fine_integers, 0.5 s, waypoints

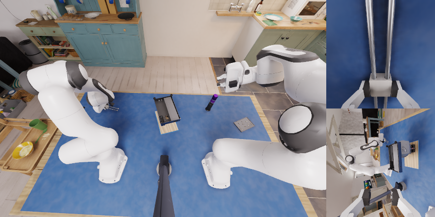R 443 -314 411, -1 94 -35, -1 -35 -94, 34. L 502 558 16, 0 0 -100, -97 23 0, 32. Camera -89 3 901, 55 2 -83, 4 -100 0
44313,-31400,41138,-19253,30,99,3450,50187,55798,1576,19443,-24663,12,3241

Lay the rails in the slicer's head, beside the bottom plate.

44054,-24552,39424,-18323,-3084,-3027,5440,48993,46936,11529,20224,-19052,2,2647
